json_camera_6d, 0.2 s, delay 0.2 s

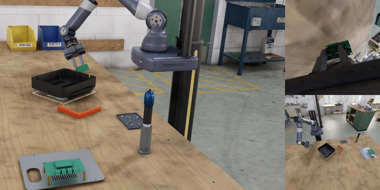R -343 -154 2192, 35 89 -29, 93 -37 0, 29. Base. Camera 664, 8 -94 -33
{"arm": {"position": [-0.343, -0.154, 2.192], "rotation": [0.101, 0.269, 0.958, 0.931, -0.366, 0.004], "gripper": 0.029}, "base": [0.000, 0.000, 0.000]}

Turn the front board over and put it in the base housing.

{"arm": {"position": [-0.352, -0.153, 2.185], "rotation": [-0.205, 0.437, 0.876, 0.945, -0.143, 0.293], "gripper": 0.024}, "base": [0.000, 0.000, 0.000]}
